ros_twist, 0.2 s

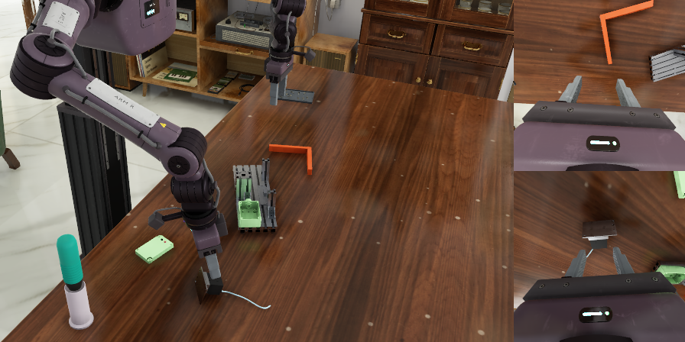R 482 -423 84, 14 11 -98, -59 81 0, 50. L 395 238 172, 0 -1 -100, -1 -100 1, 64. Base. Camera 844 -1202 873, -28 79 -54, 93 36 4

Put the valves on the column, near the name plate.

right_twist: {linear: {x: 0.006, y: 0.006, z: -0.126}, angular: {x: 0.02, y: -0.02, z: 0.00}}
right_gripper: {position: 0.050}
left_twist: {linear: {x: 0.000, y: 0.000, z: 0.000}, angular: {x: 0.00, y: 0.00, z: 0.00}}
left_gripper: {position: 0.064}
cmd_vel: {linear: {x: 0.000, y: 0.000}, angular: {z: 0.00}}
